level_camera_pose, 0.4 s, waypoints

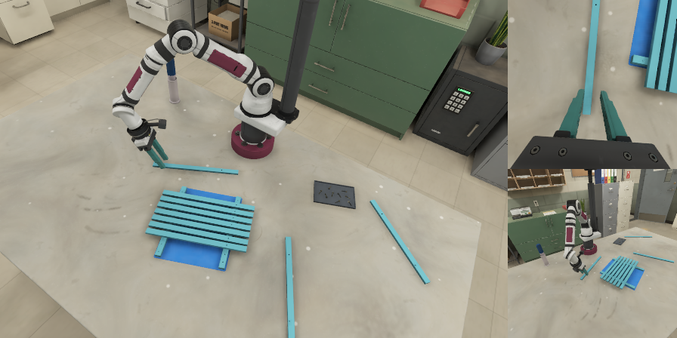R -247 865 762, 37 93 -2, -5 0 -100, 30. Camera 902, 7 75 65, 100 -9 0
R438716441537593498495500400030

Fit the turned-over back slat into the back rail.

R479715441518598499495500400030
